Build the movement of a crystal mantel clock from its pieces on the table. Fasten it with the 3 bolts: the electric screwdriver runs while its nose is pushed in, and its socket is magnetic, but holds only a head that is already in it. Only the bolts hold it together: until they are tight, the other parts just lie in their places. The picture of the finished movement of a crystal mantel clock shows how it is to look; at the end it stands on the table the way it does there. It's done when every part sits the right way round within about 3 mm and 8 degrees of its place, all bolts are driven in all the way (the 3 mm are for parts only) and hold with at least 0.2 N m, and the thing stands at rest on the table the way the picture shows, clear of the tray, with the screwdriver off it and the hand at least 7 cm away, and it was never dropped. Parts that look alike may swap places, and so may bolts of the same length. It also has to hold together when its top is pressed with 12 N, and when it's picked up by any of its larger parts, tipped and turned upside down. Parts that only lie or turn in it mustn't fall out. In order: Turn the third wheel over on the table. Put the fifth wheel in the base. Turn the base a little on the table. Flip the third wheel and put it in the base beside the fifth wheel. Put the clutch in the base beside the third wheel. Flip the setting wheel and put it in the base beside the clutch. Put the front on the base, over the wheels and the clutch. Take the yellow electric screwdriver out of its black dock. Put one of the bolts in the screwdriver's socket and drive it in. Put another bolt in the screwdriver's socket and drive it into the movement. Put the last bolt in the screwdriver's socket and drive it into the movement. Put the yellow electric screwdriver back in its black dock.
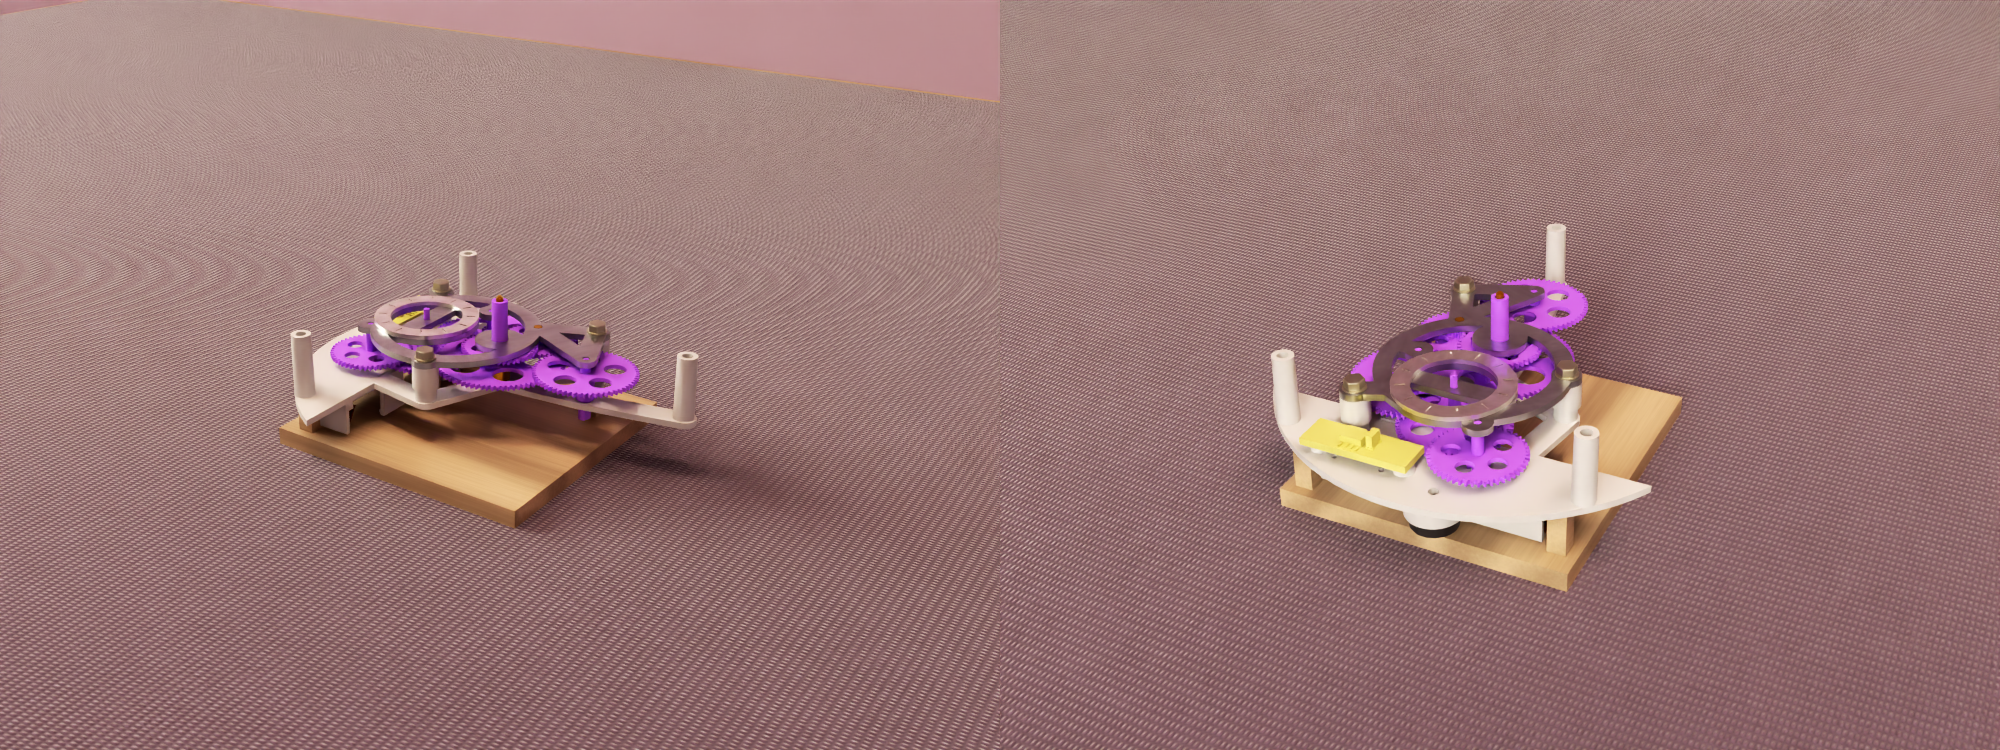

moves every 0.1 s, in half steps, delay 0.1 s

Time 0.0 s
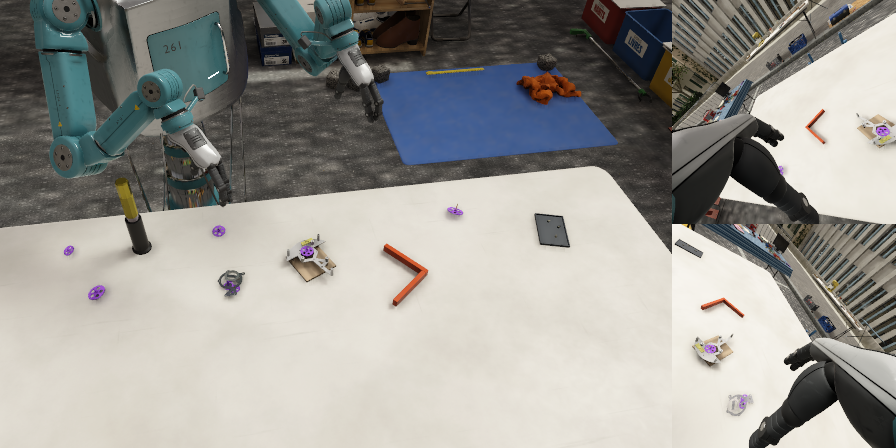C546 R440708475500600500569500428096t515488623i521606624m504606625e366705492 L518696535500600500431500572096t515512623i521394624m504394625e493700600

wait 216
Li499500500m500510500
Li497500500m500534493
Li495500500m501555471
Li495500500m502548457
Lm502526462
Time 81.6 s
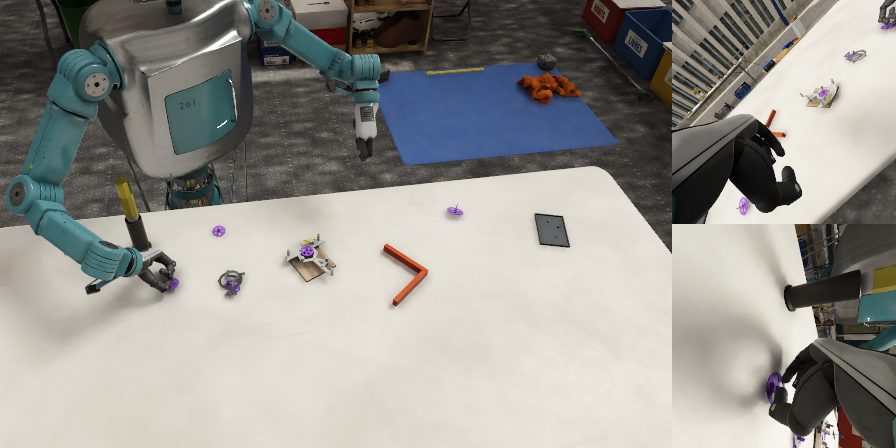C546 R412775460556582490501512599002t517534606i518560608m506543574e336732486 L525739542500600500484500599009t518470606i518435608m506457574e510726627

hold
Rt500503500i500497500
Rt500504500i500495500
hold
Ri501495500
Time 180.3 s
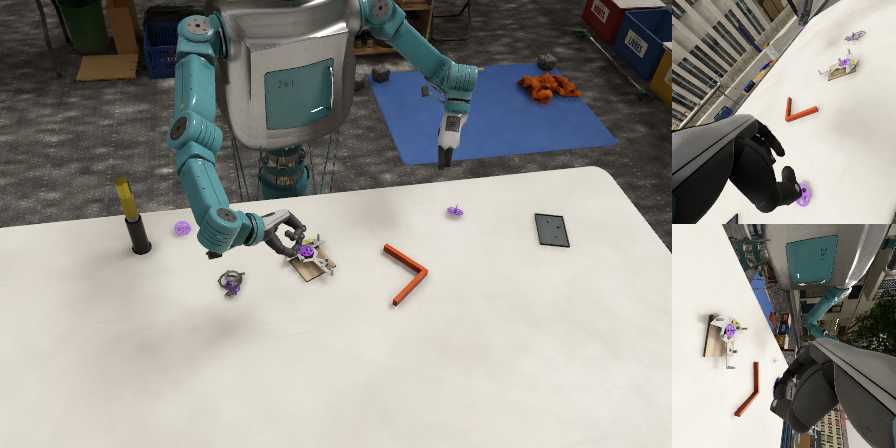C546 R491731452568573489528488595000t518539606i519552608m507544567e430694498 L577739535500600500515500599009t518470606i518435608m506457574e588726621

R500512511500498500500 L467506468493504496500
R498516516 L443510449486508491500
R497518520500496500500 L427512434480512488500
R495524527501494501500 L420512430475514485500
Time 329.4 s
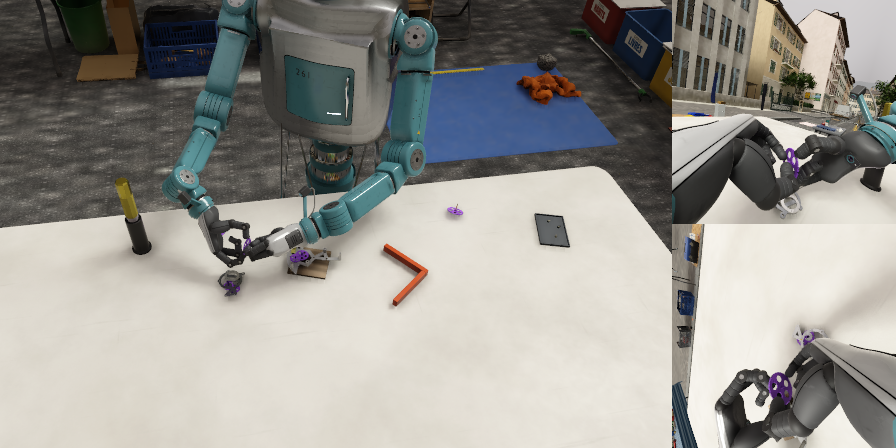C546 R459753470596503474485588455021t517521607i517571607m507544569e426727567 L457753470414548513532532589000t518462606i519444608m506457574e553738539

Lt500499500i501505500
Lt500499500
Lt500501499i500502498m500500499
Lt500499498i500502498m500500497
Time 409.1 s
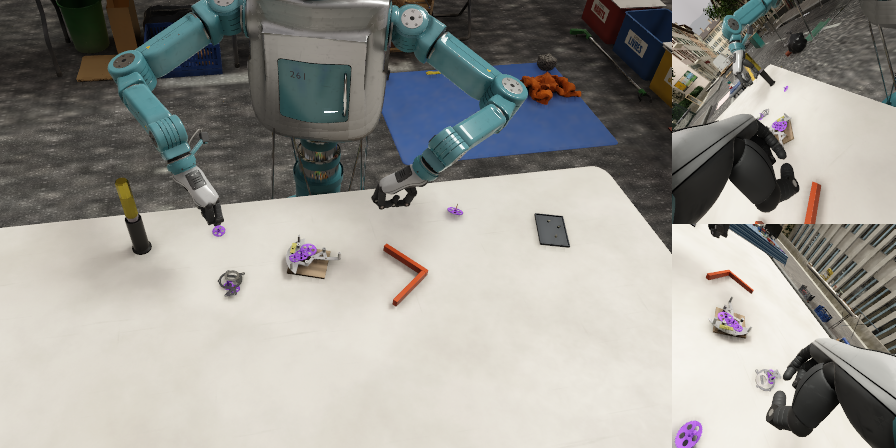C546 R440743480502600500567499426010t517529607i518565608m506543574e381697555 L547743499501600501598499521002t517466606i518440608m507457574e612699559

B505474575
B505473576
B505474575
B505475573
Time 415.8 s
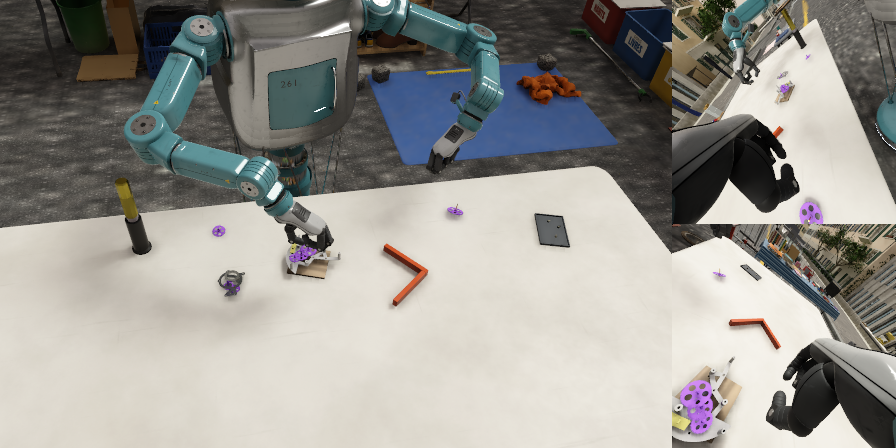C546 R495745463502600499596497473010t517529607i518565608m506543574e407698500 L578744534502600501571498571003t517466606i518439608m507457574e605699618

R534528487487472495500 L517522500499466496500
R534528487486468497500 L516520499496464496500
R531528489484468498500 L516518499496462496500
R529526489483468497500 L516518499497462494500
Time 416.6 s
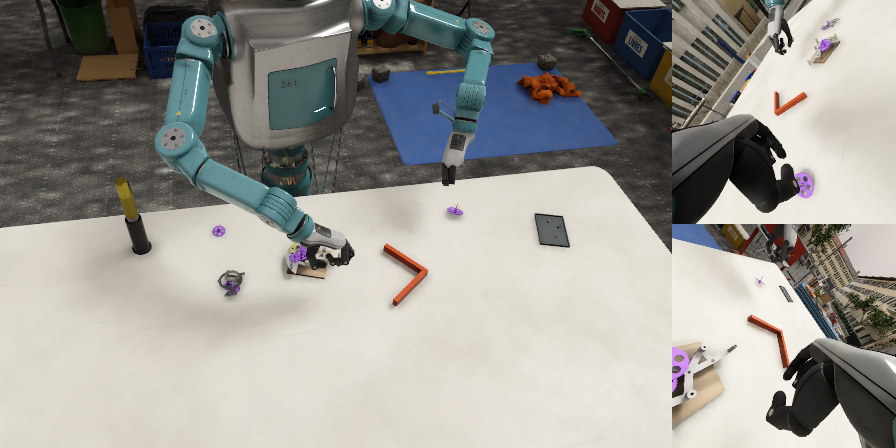C546 R508756457511598481598493519010t517529607i518565608m506543574e423705500 L585752533508600501524497597004t517467606i518439608m507457574e605699626

R529528489482470501500 L511514497494464497500
R526530489484472501500 L511514500494464497500
R521532491486476502500 L510514499496462496500
R516530493489482503500 L511516497496462496500
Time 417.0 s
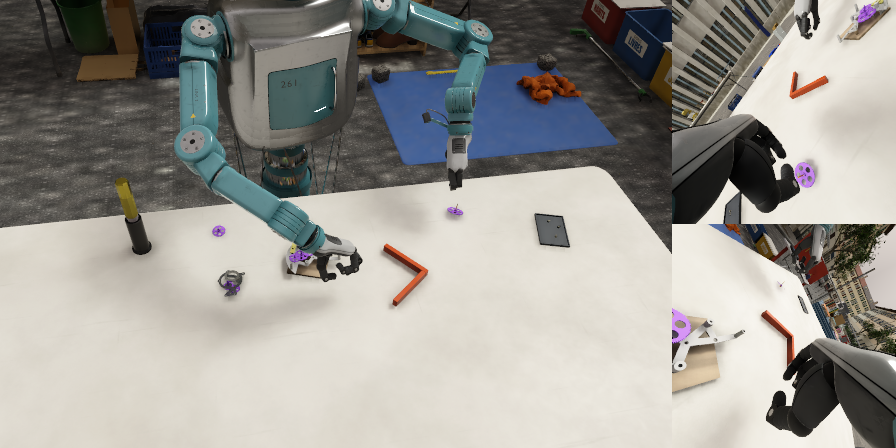C546 R514763455514595472592498539010t517529607i518565608m506543574e433707502 L588756533511599500497500600004t517467606i518439608m507457574e604702627

R510530496493488501500 L511518497493464496500
R504524499496494501500 L511516497493464496500
R501520499 L511516497493462496500e492520488
R499512499 L513516499493462496500
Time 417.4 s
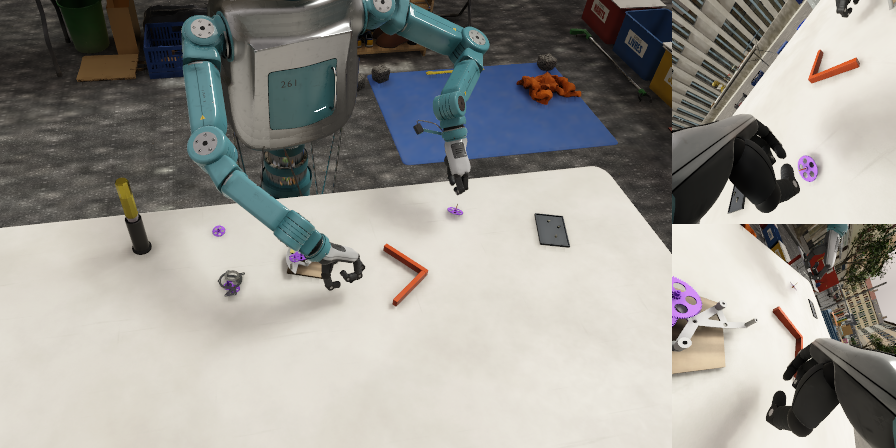C546 R516768454515594470590500544010t517529607i518565608m506543574e438708503 L591759532514599499470506595004t517467606i518439608m507457574e602707625

L513518499494464497500
L513520499493464498500
L514522498492464497500
L513524496493466496500
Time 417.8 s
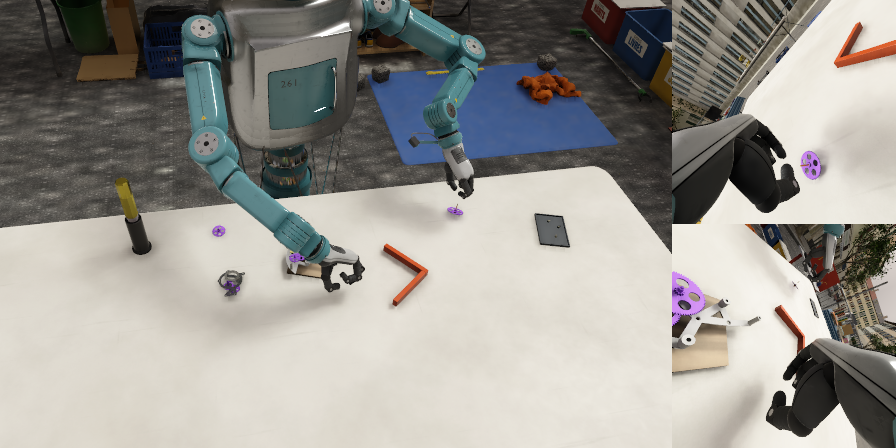C546 R515768454515594469590500544010t517529607i518565608m506543574e438709503 L594763532516599497446511583004t517467606i518439608m507457574e599712622

L510524496496472496500
L506524494497482497500
L500526494499490499500
L496524493
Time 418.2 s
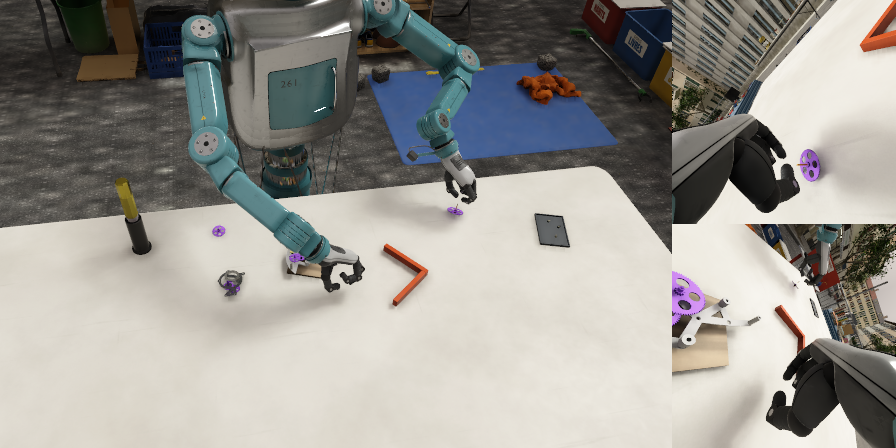C546 R515768454515594469590500544010t517529607i518565608m506543574e438709503 L595768531519598498434514574004t517467606i518439608m507457574e596718619

L496518493
L499510496
hold
hold
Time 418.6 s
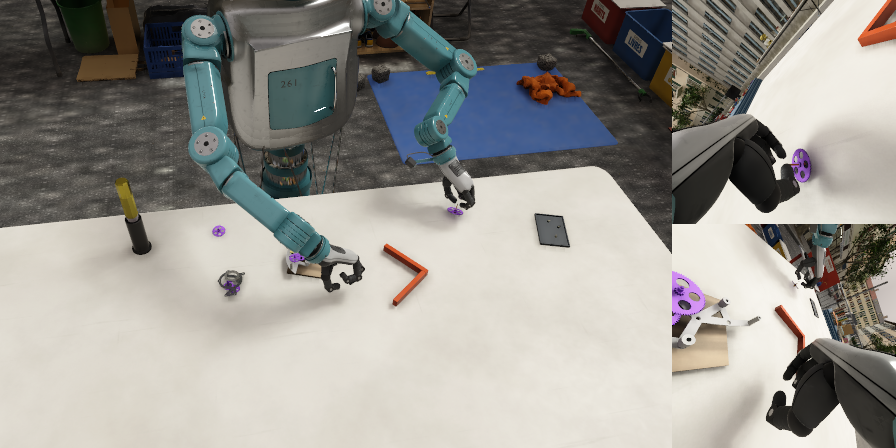C546 R515768454515594469590500544010t517529607i518565608m506543574e438709503 L595771530519598498434514574004t517467606i518439608m507457574e595719618

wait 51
L499502499
L499508496
L499514496
L497516497
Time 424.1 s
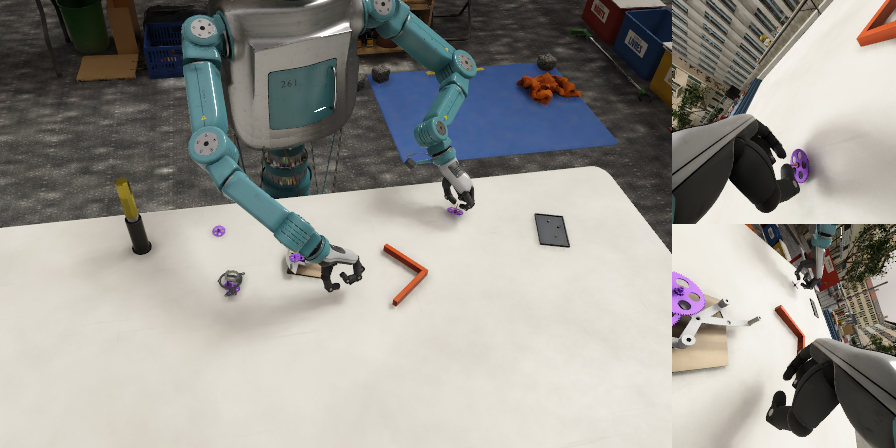C546 R515768454515594469590500544010t517529607i518565608m506543574e438709503 L594772529519598498434514574004t517467606i518439608m507457574e594720617

L497514497497502500500
L497510497
L500506497
L500504497
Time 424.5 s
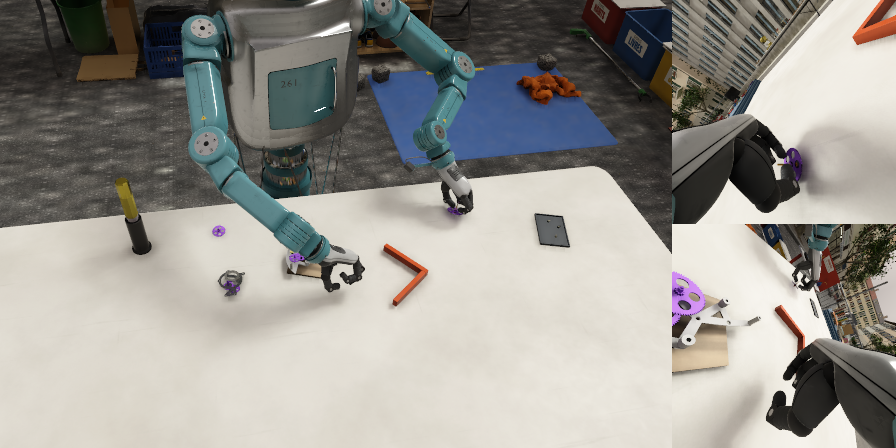C546 R515768454515594469590500544010t517529607i518565608m506543574e438709503 L594775529519598496434515574004t517467606i518439608m507457574e594721617

hold
L500502500
Lt500497500i500504500
Lt500495500i500505500
Li500505500
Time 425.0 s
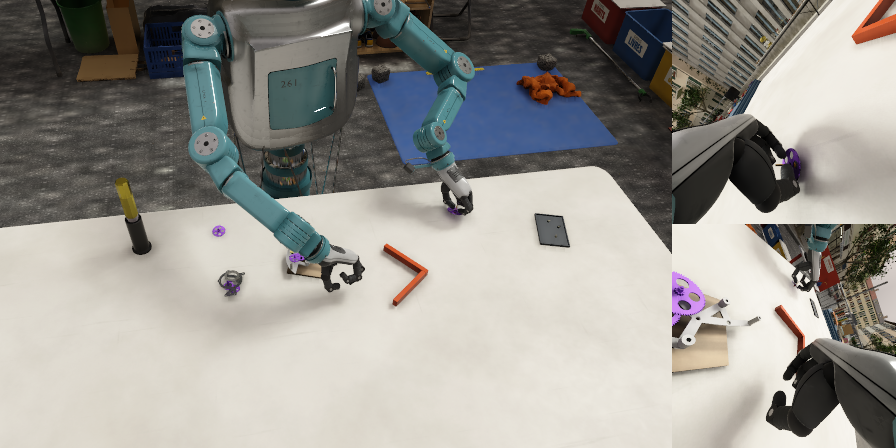C546 R515768454515594469590500544010t517529607i518565608m506543574e438709503 L594775528519598496434515574001t517465606i518441608m507457574e594721617

Li501505500
Li501505499
Lt500499500
Lt500497500
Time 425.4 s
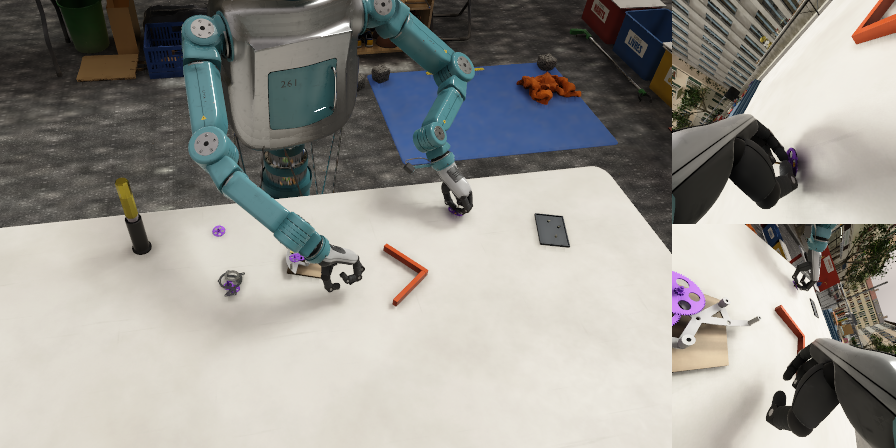C546 R515768454515594469590500544010t517529607i518565608m506543574e438709503 L594775528519598496434515574000t517462606i519447608m507457574e594721617

Li500499500
Lt500501500i499500500
L500498500t500499499i500503499m500500499
L500496500m500500497
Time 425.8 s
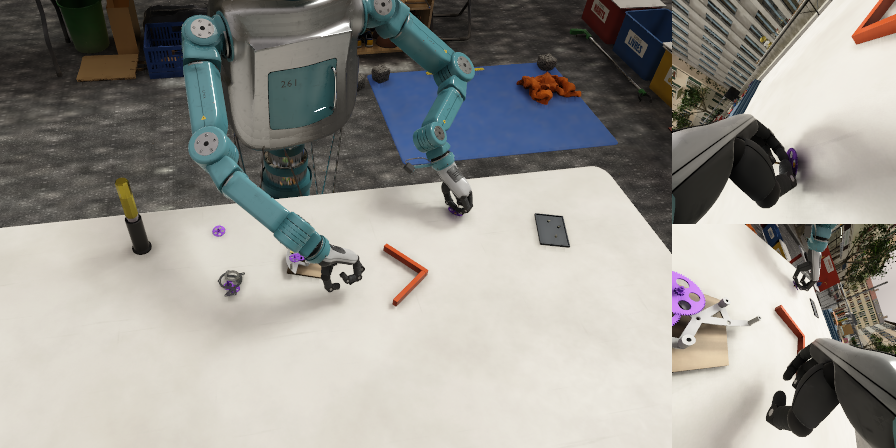C546 R515768454515594469590500544010t517529607i518565608m506543574e438709503 L594775528519598496434515574000t517461606i519447608m507457574e594721617

L500492500
L500488500t501497499m500500497
L500484500m500500497e507488496
L500482500i501503498m500500497
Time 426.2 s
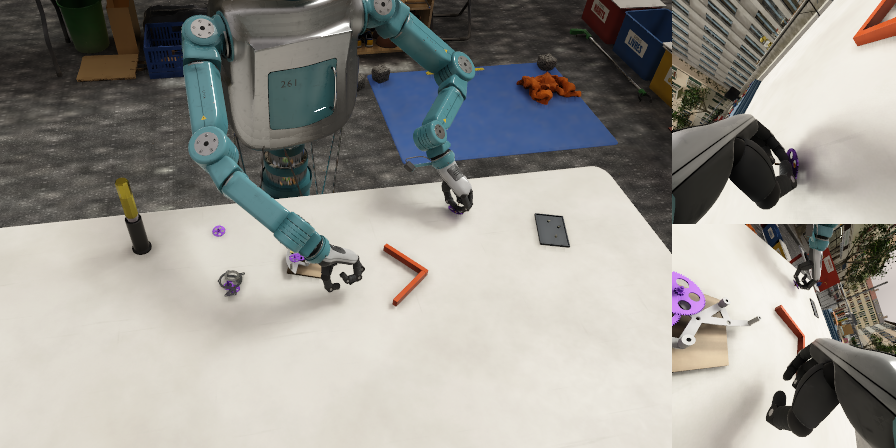C546 R515768454515594469590500544010t517529607i518565608m506543574e438709503 L594773528519598496434515574000t518461606i519448608m507456571e594720617

Lm500500497
L500496500
hold
hold
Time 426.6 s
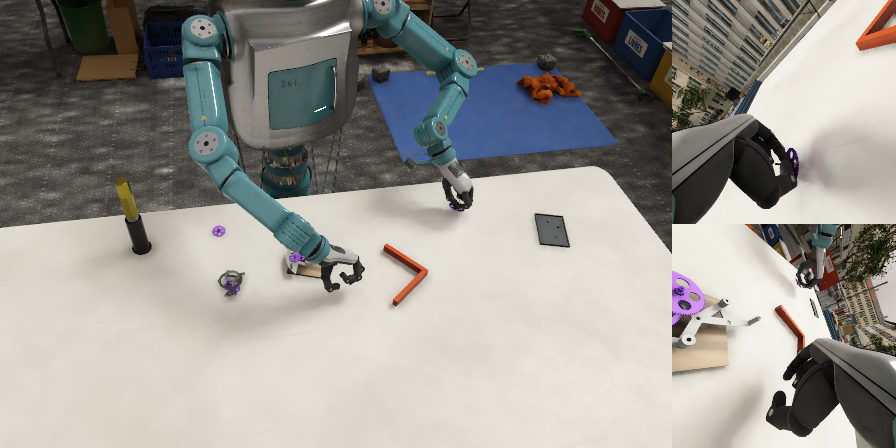C546 R515768454515594469590500544010t517529607i518565608m506543574e438709503 L594771528519598496434515574000t518461607i520448608m507456567e595719617

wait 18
Lt500497498
hold
hold
hold
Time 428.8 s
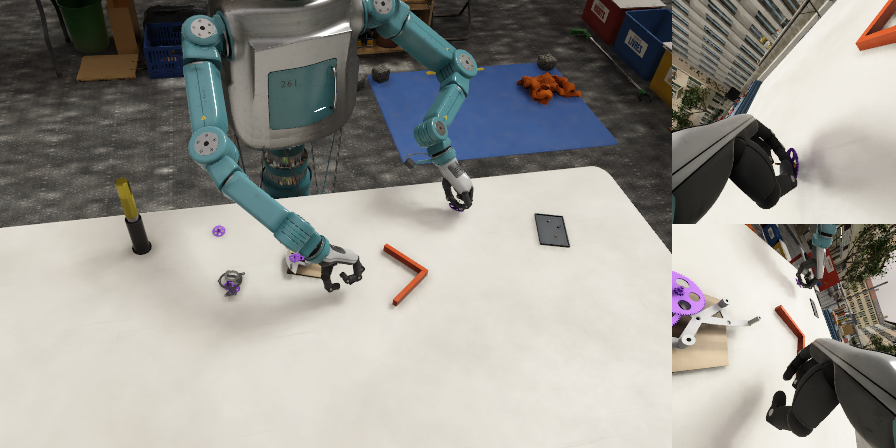C546 R515768454515594469590500544010t517529607i518565608m506543574e438709503 L594771528519598496434515574000t518461606i520448608m507456567e595719617

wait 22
R500494500 L499496499
R500478500 L496484498500502500500
R494462497 L486466494500508497500
R487456493 L469448485500516494500
R486466488500498500500 L451442475500522492500
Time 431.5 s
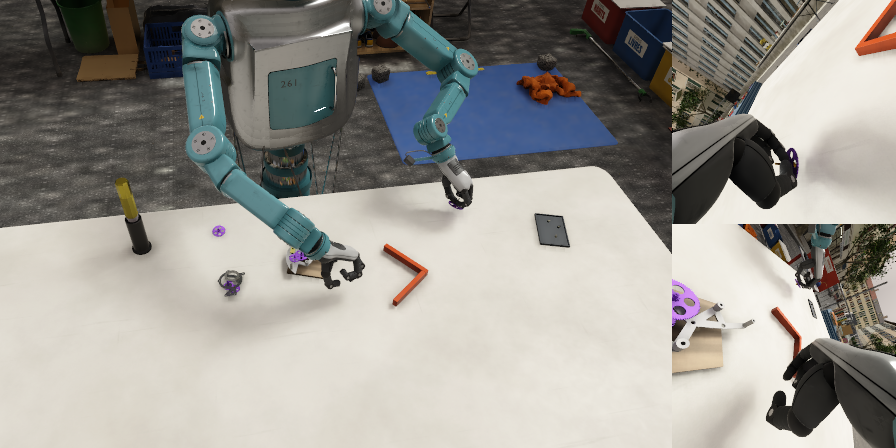C546 R515763454515594469590500544010t517529607i518565608m506543574e435706502 L592766528520598496438516577000t518461606i520448608m507456567e596718616

R489492488 L433454464500528492500
R494512494 L422470458500532489500
R497518497 L420482460500534489500e487506454
R501514499 L422488464500536489500
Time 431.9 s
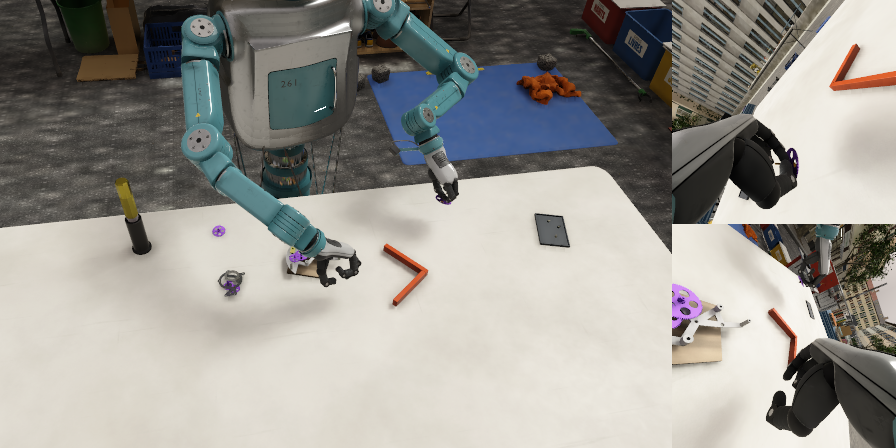C546 R513762452515594469589500545010t517529607i518565608m506543574e435706502 L578757520526596491457520588000t518461606i520448608m507456567e593719607

L426492466499536490500
R500502500 L429496466499536490500
L432498466500534489500
L432498466500534489500
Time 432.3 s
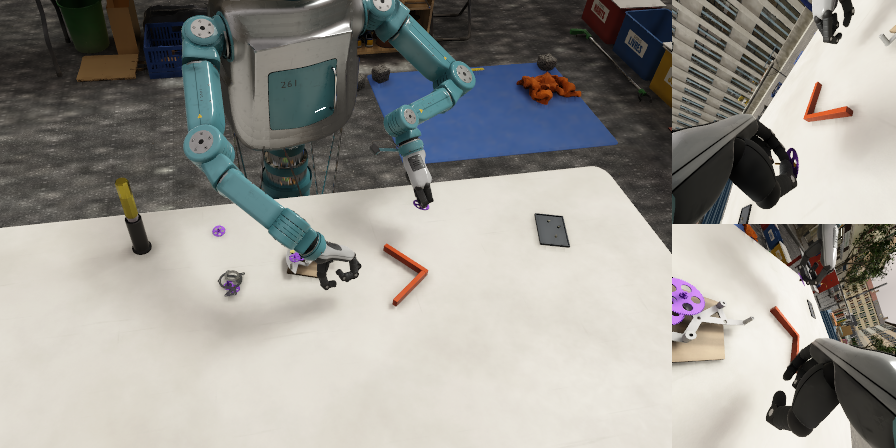C546 R513763452515594469589500545010t517529607i518565608m506543574e436707502 L562756512530594483483522596000t518461606i520448608m507456567e590720599

L431498469499536490500e485496464
L433498470497536489500
L434498471497534489500
L434500471499534490500
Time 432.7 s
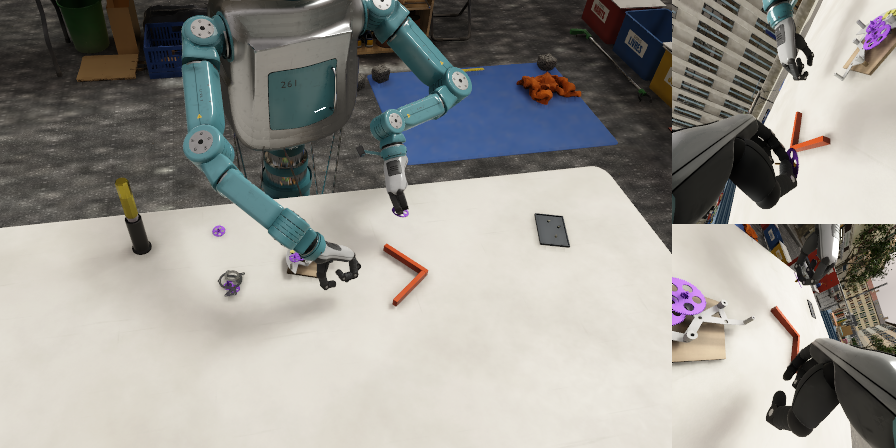C546 R513763452515594469589500545010t517529607i518565608m506543574e436707502 L548755504533591475510523597000t518461606i520448608m507456567e586720591

L433500470500536489500
L433502470500536489500e480488461
L431502469499536490500
L431504469499534490500
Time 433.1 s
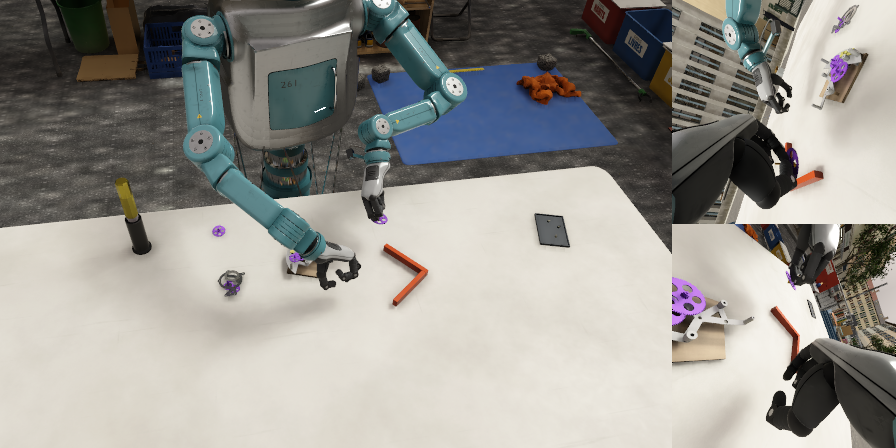C546 R513763452515594469589500545010t517529607i518565608m506543574e436706502 L534755498533588466536521591000t518461606i520448608m507456567e581718583

L429506468500534489500
L427504467500534489500
L427506464499534490500e464482454
L430508464499532490500
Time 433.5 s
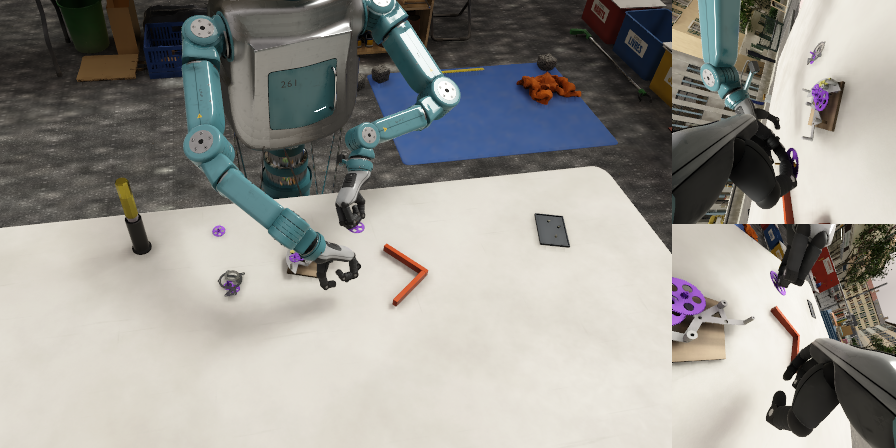C546 R513763452515594469589500545010t517529607i518565608m506543574e436707502 L519756490531585458559517579000t518461606i520448608m507456567e574716574

L433510467500528492500t501497499
L437514472500524494500
L443518474500522494500
L451522478500518494500
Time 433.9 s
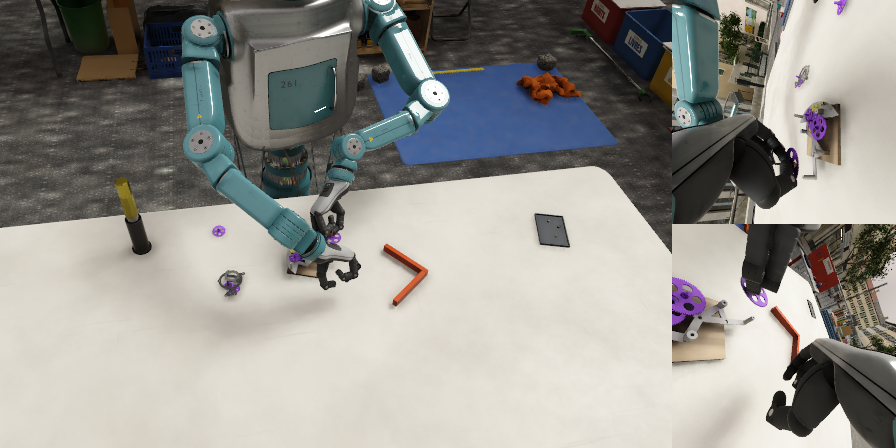C546 R513763452515594469589500545010t517529607i518565608m506543574e436707502 L505759483527584452575513565000t518461606i520448608m507456567e564713566

L462524481499514496500
L473524487499510499500
L486522494499506499500
L493518498500504500500
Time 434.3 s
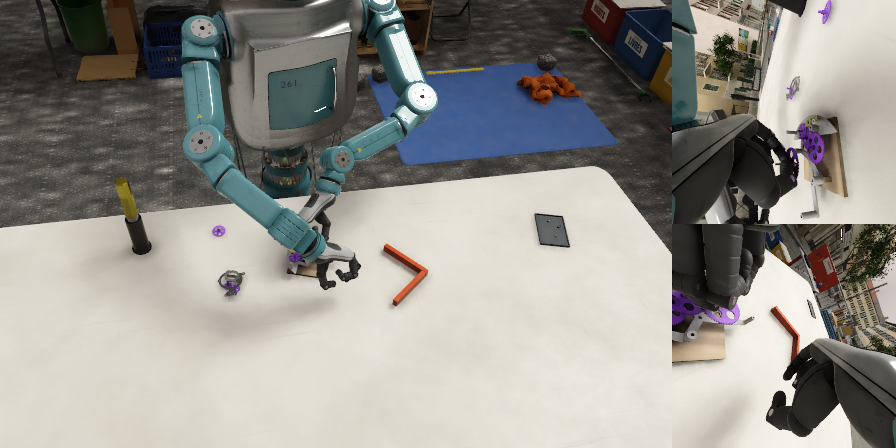C546 R513763452515594469589500545010t517529607i518565608m506543574e436707502 L497764479525583450581511558000t518461607i520448608m507456567e558714563

L499514499500502500500
L500510500
hold
hold
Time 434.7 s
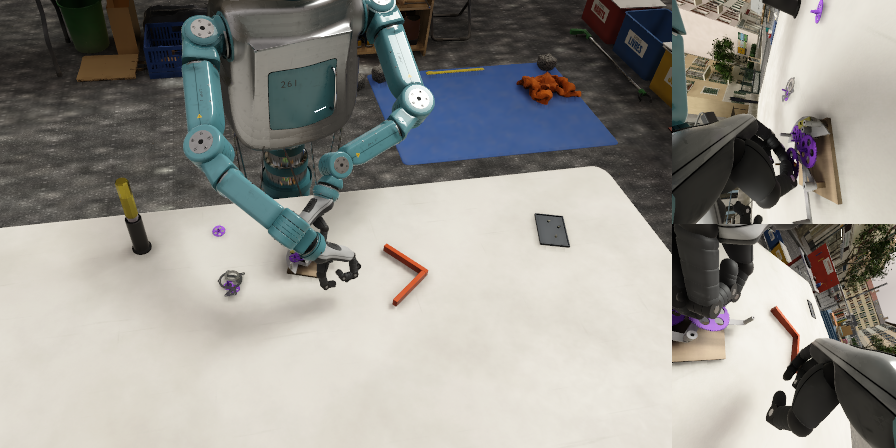C546 R513763452515594469589500545010t517529607i518565608m506543574e436707502 L497767479524583449582511557000t518461607i520448608m507456567e558715563

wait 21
Lt500497498
hold
hold
hold
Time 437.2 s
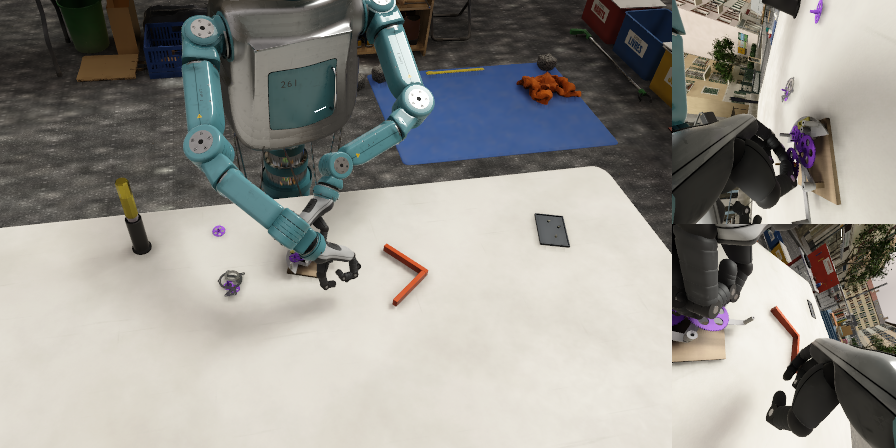C546 R513763452515594469589500545010t517529607i518565608m506543574e436707502 L497767479524583449582511557000t518461606i520448608m507456567e558715563

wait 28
L499500499503500500500
L499500499508502500500e498478486
L500502497511504500500
L500508497511502503500
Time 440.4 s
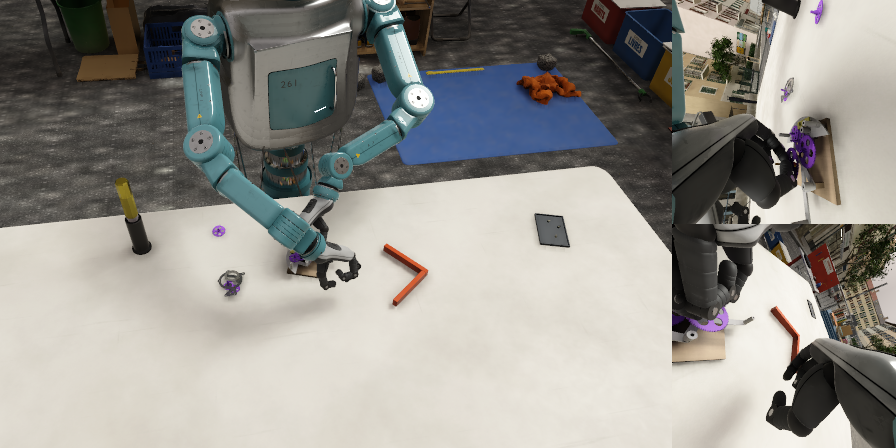C546 R513763452515594469589500545010t517529607i518565608m506543574e436707502 L496767479524584452582509556000t518461606i520448608m507456567e557711561

L501510499507500504500
L500508500
hold
hold
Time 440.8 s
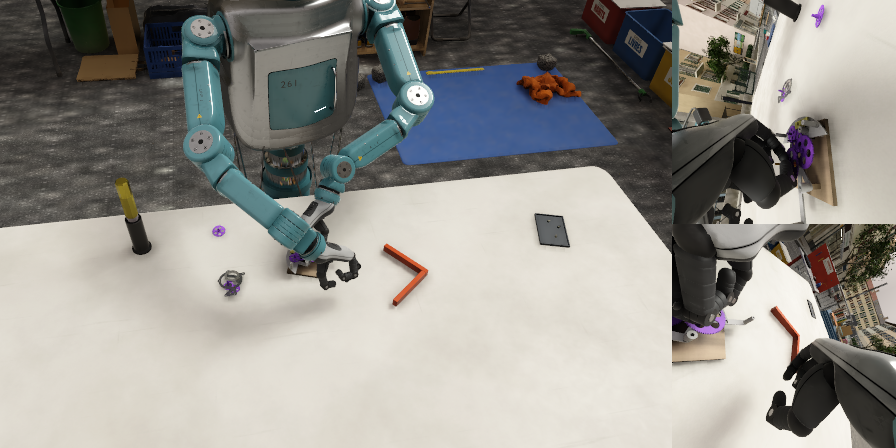C546 R513763452515594469589500545010t517529607i518565608m506543574e436707502 L496769479522587456582508556000t518461606i520448608m507456567e557711561

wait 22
Lt501497498
hold
Li500502499
hold
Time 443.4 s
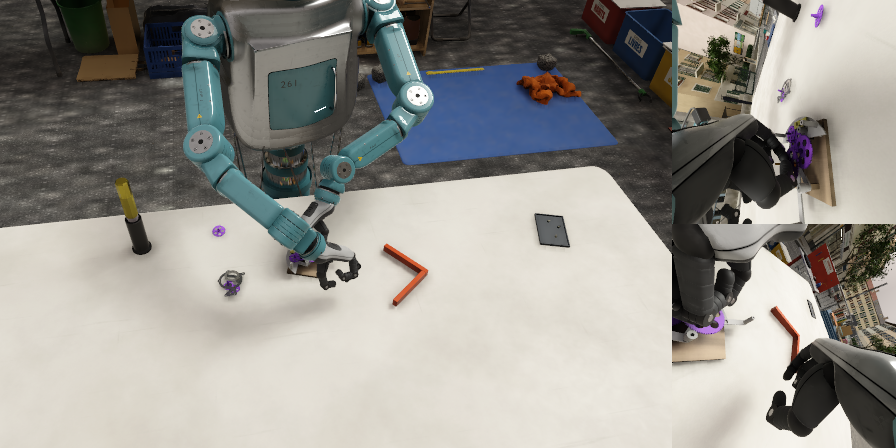C546 R513763452515594469589500545010t517529607i518565608m506543574e436707502 L496769479522587455582508556000t518461606i520448608m507456567e557711561

hold
hold
hold
hold
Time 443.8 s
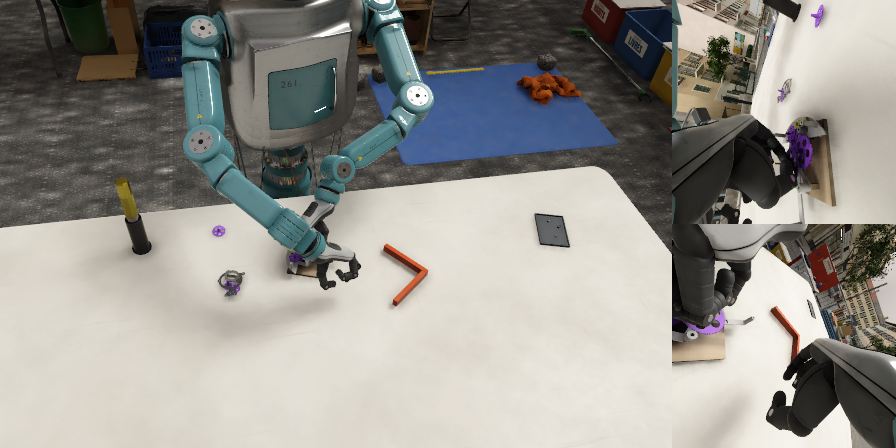C546 R513763452515594469589500545010t517529607i518565608m506543574e436707502 L496769479522587455582508556000t518461606i519448608m507456567e557711561

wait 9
Lt500497499
hold
hold
Li500503498
hold
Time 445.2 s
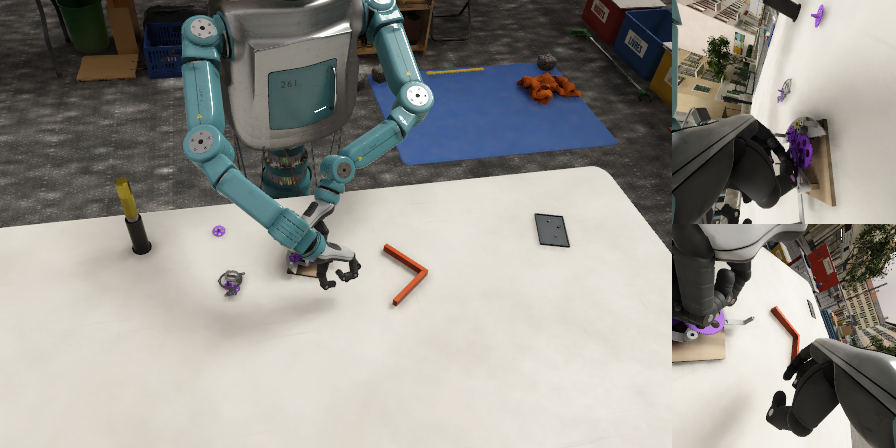C546 R513763452515594469589500545010t517529607i518565608m506543574e436707502 L496769479522587455582508556000t518460606i519448608m507456567e557711561

hold
hold
hold
L499502501500498503500
hold
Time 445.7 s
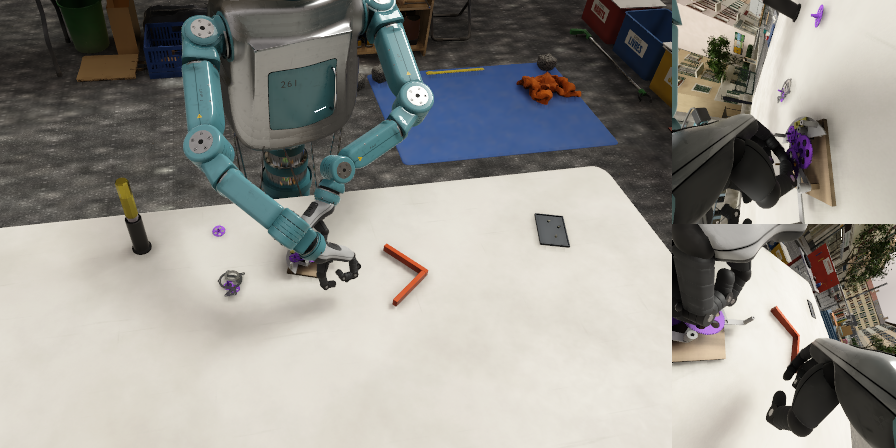C546 R513763452515594469589500545010t517529607i518565608m506543574e436707502 L496769479521587456582509557000t518461607i519448608m507456567e557712561

L500502500500498503500
hold
L500502500
hold
